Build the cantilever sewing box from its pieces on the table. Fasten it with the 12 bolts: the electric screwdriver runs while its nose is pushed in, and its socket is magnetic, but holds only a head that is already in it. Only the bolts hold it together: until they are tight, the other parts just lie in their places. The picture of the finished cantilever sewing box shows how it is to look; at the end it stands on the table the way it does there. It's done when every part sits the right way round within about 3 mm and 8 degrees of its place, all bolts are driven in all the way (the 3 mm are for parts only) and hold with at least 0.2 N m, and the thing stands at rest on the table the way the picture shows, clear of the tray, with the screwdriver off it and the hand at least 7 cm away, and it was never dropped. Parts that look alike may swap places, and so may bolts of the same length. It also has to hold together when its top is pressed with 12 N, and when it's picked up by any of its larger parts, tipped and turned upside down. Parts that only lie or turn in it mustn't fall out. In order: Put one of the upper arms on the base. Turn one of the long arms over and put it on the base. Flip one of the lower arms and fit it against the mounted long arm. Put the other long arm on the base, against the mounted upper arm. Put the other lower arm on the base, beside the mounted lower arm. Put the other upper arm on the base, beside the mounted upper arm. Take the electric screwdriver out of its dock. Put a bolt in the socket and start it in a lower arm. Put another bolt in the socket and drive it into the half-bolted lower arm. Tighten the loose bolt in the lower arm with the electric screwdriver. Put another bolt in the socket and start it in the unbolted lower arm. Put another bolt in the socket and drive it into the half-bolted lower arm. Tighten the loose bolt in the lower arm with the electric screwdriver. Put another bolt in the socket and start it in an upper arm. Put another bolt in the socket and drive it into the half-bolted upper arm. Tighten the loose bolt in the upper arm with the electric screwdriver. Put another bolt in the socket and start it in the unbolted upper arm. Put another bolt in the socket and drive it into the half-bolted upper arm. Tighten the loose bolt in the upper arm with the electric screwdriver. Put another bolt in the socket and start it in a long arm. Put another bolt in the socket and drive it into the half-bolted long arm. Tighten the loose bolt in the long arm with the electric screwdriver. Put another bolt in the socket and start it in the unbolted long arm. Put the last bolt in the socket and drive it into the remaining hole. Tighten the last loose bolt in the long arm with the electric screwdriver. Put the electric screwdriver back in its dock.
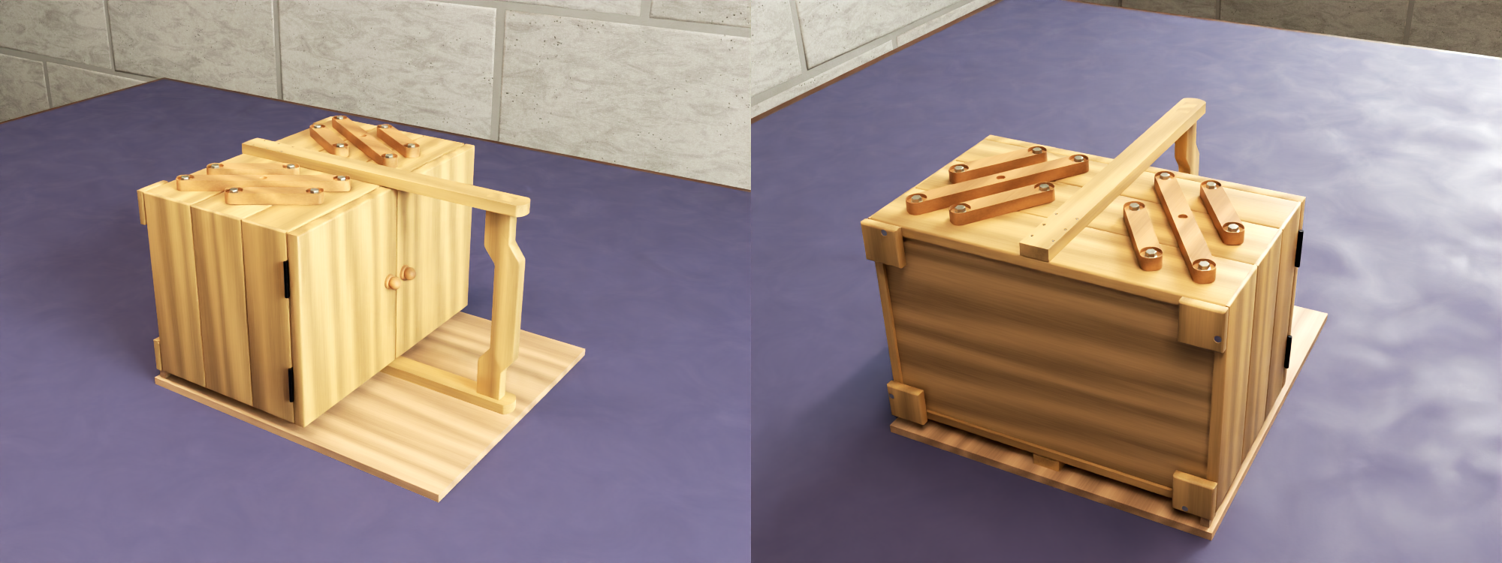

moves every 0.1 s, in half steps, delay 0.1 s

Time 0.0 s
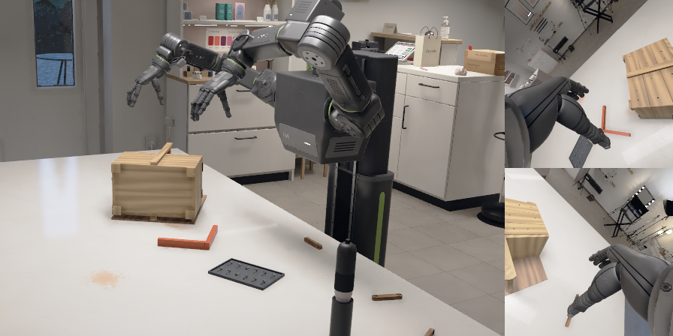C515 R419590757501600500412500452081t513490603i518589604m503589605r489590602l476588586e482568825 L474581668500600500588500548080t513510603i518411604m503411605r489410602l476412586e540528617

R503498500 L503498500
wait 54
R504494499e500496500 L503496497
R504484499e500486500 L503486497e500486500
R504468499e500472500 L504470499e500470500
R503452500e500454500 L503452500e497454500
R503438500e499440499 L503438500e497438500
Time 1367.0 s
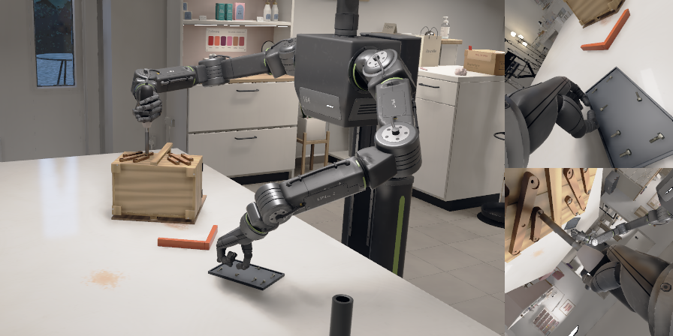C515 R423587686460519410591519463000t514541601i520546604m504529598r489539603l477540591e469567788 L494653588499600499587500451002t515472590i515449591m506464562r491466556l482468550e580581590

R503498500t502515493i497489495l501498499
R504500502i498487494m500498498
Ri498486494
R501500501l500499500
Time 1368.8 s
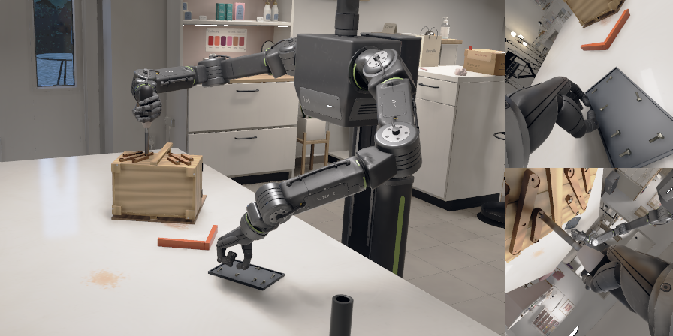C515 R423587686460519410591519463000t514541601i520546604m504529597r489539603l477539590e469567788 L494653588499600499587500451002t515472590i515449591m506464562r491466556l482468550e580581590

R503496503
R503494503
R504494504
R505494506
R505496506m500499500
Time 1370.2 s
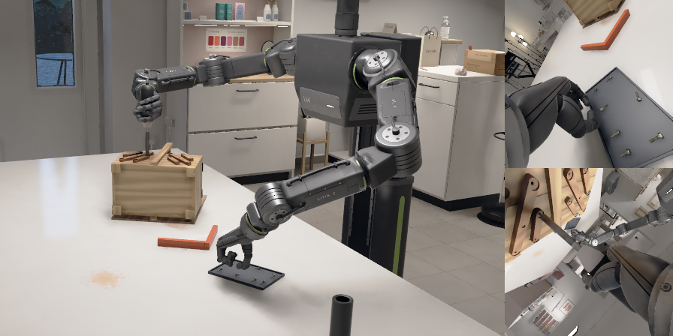C515 R424587687460519410591519463000t514540602i520546604m504529598r489539603l477539590e470567789 L494653588499600499587500451002t515472590i515449591m506464562r491466556l482468550e580581590

Rt503515494m500498499
hold
R501500501t503515493
Ri497486494l502499500
Rt503516493
hold
Ri499485493
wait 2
R503498500
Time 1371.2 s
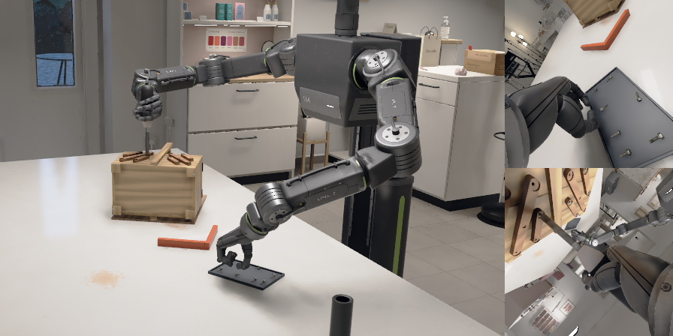C515 R424587687460519410591520463000t514539602i516546604m504528598r489539603l477539591e470567789 L494653588499600499587500451002t515472590i515449591m506464562r491466556l482468550e580581590

R503494500t504517492l502498499
hold
R503492500i500484493l501499499
R501494501t503517492
R501496501
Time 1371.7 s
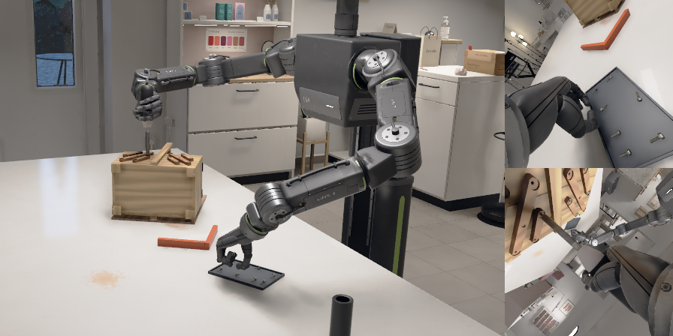C515 R424587687460519410591519463000t514540602i518546604m504528598r489539603l477539590e470567789 L494653588499600499587500451002t515472590i515449591m506464562r491466556l482468550e580581590

R501500501t502516493i497486493
hold
Rt503516493i499485493
R504500502t504518492i503483493
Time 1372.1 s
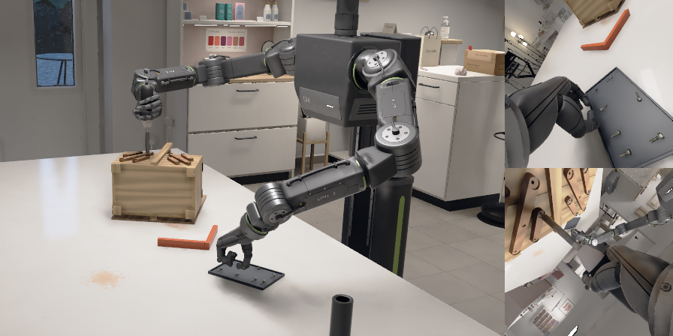C515 R424587687460518410591519463000t513539602i514547604m504528598r489539603l477539590e470567789 L494653588499600499587500451002t515472590i515449591m506464562r491466556l482468550e580581590

R504500502i503483492l500499500
hold
Rt503517492
hold
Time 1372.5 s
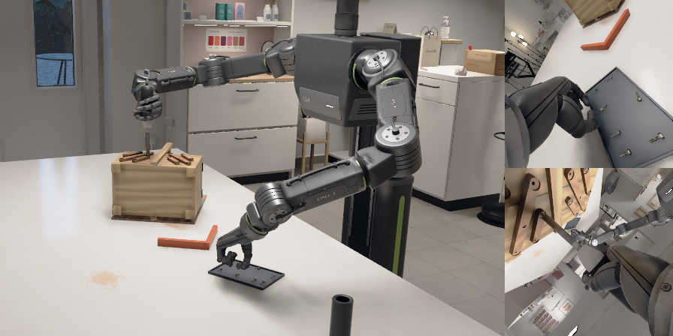C515 R424587687460518410591519463000t514539602i516546604m504528598r489539603l477539590e470567789 L494653588499600499587500451002t515472590i515449591m506464562r491466556l482468550e580581590

Ri501484493l500499500
hold
hold
Ri503482492
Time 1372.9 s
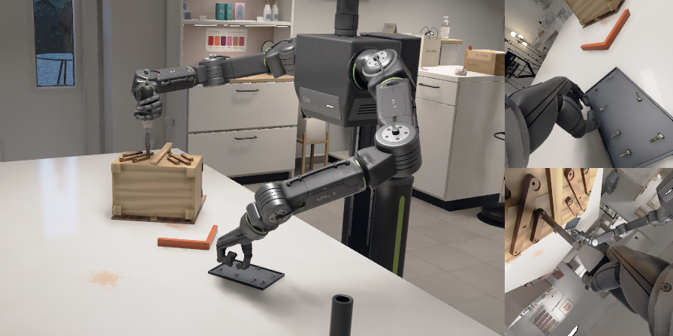C515 R424587687460518410591519463000t514540602i514547604m504528598r489539603l476539591e470567789 L494653588499600499587500451002t515472590i515449591m506464562r491466556l482468550e580581590

R501498501
Rt502517492
Ri501484492
hold
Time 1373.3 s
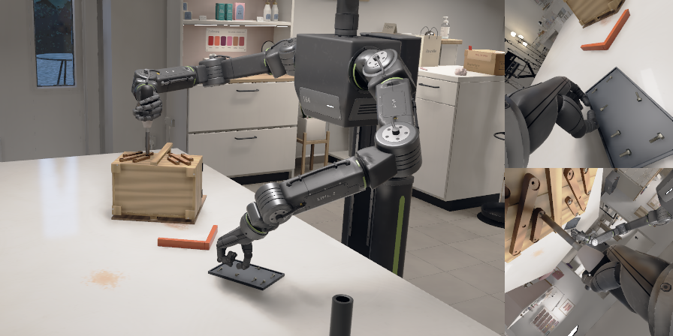C515 R424587687460519410591519463000t514540602i516546604m504528598r489539603l476539591e470567789 L494653588499600499587500451002t515472590i515449591m506464562r491466556l482468550e580581590

hold
hold
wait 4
Ri501484492
R503500500
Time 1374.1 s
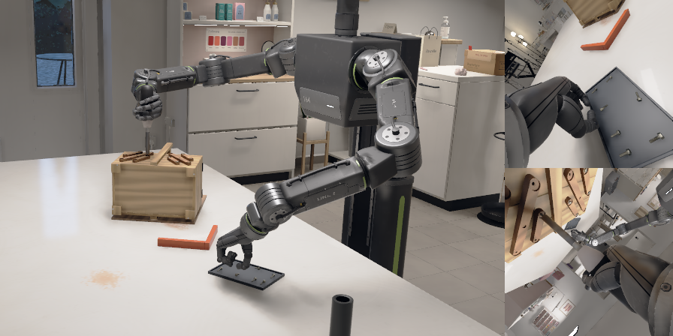C515 R424587687460519410591519463000t514540602i516546604m504528598r489539603l476539591e470567789 L494653588499600499587500451002t515472590i515449591m506464562r491466556l482468550e580581590

Ri500485493
Ri498487495
R501498501i497489496
R501496501t501516493
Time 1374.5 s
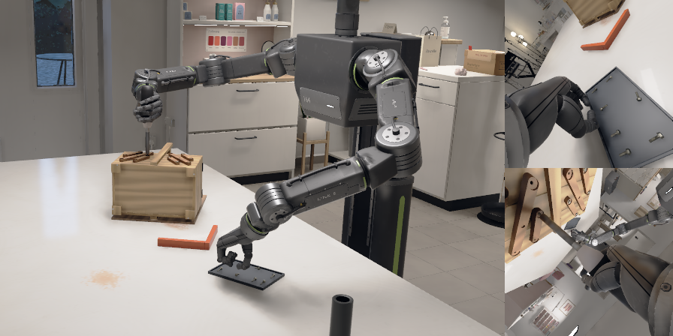C515 R424587687460519410591519463000t514540602i519547604m504528598r489539603l476540591e470567789 L494653588499600499587500451002t515472590i515449591m506464562r491466556l482468550e580581590

R503494500i498485493
R504494499l501498499
R506496497
hold
